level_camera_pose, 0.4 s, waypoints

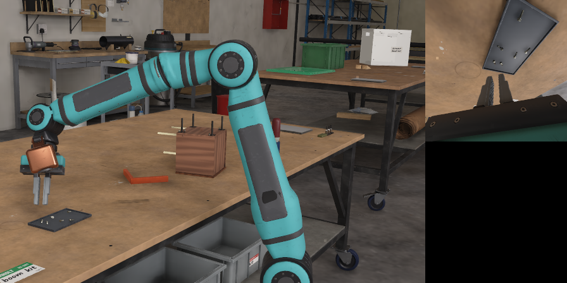R -447 490 1440, 4 90 -42, 100 0 9, 12. Base. Camera 555, 1 21 98, 100 -3 0
R388622610504590458600500509012 B500500500

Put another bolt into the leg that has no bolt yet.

R388630611509559420599500511012
